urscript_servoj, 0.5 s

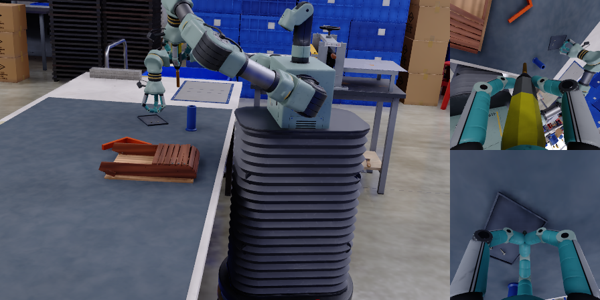R joints 103 56 -117 65 -104 93 -44, 546 -502 26, 0 1 -100, -93 -38 -1, 0, tips 0 -9 131, 7 4 131, -6 3 130. L joints 115 20 -75 84 -91 106 1, 457 -30 351, -3 -47 -88, 77 -57 28, 26, tips 0 20 144, 16 -16 144, -20 -4 144. Torso joints 214. Base. Camera 489 1777 652, -11 -94 -33, -99 10 5
servoj([1.7922, 0.9729, -2.0420, 1.1332, -1.8066, 1.6242, -0.7682]) # right
rq_move(255) # right
set_thumb([0.000, -0.009, 0.131]) # right
set_index([0.007, 0.004, 0.131]) # right
set_middle([-0.006, 0.003, 0.130]) # right
servoj([2.0100, 0.3411, -1.3066, 1.4651, -1.5927, 1.8536, 0.0144]) # left
rq_move(208) # left
set_thumb([0.000, 0.020, 0.144]) # left
set_index([0.016, -0.016, 0.144]) # left
set_middle([-0.020, -0.004, 0.144]) # left
set_torso([0.214])
set_base([0.000, 0.000, 0.0000])

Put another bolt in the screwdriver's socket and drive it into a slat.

servoj([1.8525, 1.0785, -1.9372, 1.4161, -1.6489, 1.6303, -1.2156]) # right
set_thumb([0.000, -0.009, 0.130]) # right
set_index([0.005, 0.003, 0.129]) # right
set_middle([-0.005, 0.003, 0.130]) # right
servoj([2.0124, 0.3404, -1.3074, 1.4627, -1.5925, 1.8563, 0.0125]) # left
rq_move(235) # left
set_thumb([0.002, -0.003, 0.131]) # left
set_index([-0.015, 0.009, 0.118]) # left
set_middle([0.010, 0.006, 0.126]) # left
set_base([0.000, 0.000, 0.0001])
